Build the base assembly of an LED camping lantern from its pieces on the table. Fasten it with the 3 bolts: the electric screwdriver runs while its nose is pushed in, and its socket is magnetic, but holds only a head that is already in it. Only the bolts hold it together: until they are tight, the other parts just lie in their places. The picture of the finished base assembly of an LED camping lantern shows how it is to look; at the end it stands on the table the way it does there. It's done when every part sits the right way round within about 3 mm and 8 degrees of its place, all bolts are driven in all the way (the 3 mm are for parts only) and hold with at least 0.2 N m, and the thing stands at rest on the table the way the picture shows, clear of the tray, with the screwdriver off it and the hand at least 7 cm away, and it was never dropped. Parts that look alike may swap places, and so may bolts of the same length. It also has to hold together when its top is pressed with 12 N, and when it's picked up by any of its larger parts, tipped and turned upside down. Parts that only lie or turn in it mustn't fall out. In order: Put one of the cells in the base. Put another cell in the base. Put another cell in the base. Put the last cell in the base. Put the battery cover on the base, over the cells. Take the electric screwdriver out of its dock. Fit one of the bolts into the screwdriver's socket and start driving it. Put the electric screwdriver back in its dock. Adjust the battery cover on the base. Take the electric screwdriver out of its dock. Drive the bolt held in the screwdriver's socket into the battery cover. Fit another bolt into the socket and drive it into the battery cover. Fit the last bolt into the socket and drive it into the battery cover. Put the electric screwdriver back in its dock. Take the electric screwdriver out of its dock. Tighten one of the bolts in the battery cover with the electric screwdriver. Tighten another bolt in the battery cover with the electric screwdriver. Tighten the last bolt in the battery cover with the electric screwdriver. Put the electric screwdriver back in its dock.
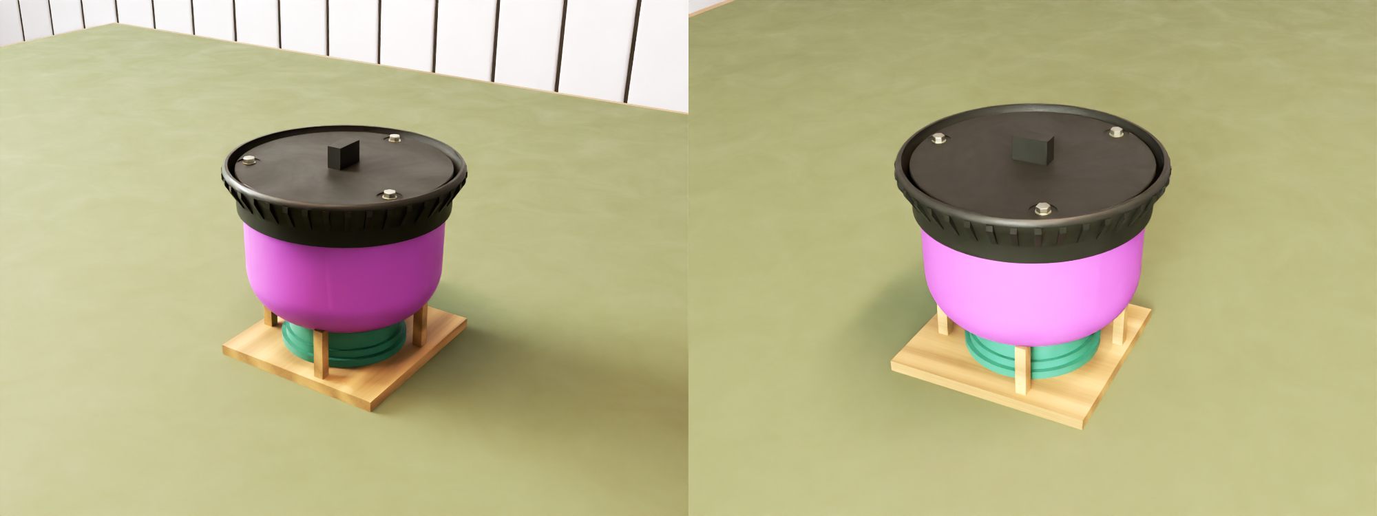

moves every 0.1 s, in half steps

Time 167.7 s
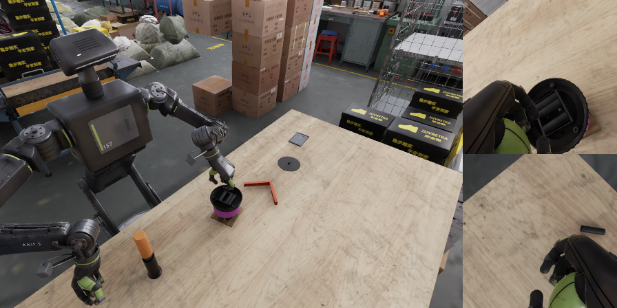C539 R402696322544574449423561520014t517527606i518567608m507544575r490540566l479539560e329633338 L487683423486599508412484544013t517473607i517433608m507456574r490460566l479461559e482669497

R467520536528512524500
R465518539528510524500
R466516541530508523500
R467514542530508523500
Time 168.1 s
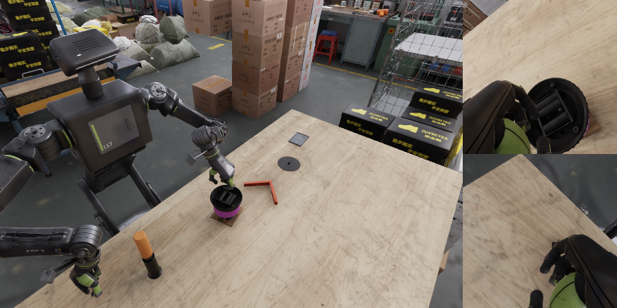C539 R394701331527590465416540537014t517527606i518567608m507544575r490540566l479539560e332634338 L487683423486599508412484544013t517473607i517433608m507456574r490460566l479461559e482669497

R467512542529508521500
R467510542529508521500
R469512544531506520500
R471516541531506520500e514508497
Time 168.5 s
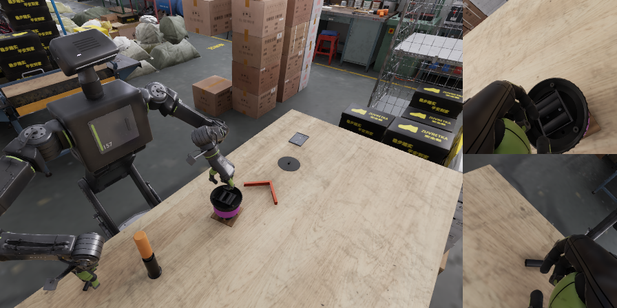C539 R386704341511598485414517548014t517527606i518567608m507544575r490540566l479539560e333636338 L487683423486599508412484544013t517473607i517433608m507456574r490460566l479461559e482669497

R476524533529506519500
R485530523526506518500
R494524513517504511500
R498512505506502504500
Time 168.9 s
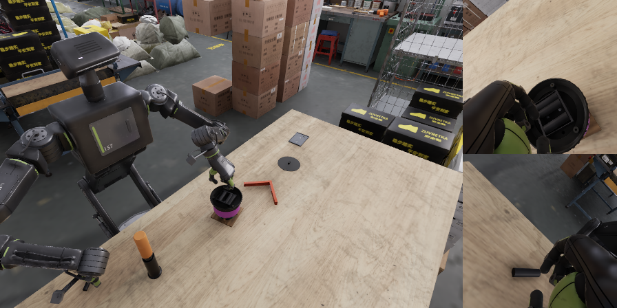C539 R383710345500600500415500552014t517527606i518567608m507544575r490540566l479539560e337639338 L487683423486599508412484544013t517473607i517433608m507456574r490460566l479461559e482670496

R499500503
hold
hold
hold
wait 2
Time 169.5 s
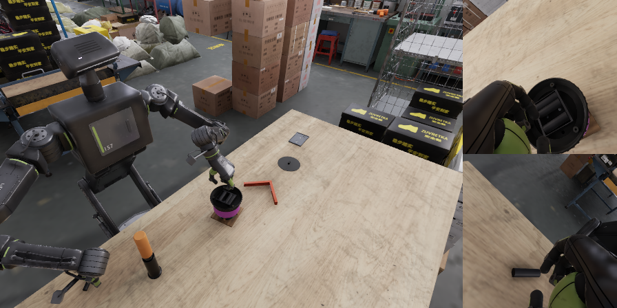C539 R383710345500600500415500552014t517527606i518567608m507544575r490540566l479539560e337639338 L487683423486599508412484544013t517473607i517433608m507456574r490460566l479461559e482670496

hold
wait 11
R496500501500492500500
R493506503500480500500
R489510504500472500500
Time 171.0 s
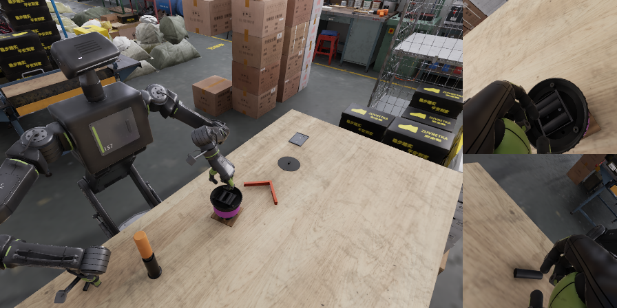C539 R382711345500600501410500544014t517527606i518567608m507544575r490540566l479539560e337639338 L487683423486599508412484544013t517473607i517433608m507456574r490460566l479461559e482670496

R485510506500468500500
R485510506498466501500
R485512506498466501500
R487512505500466500500
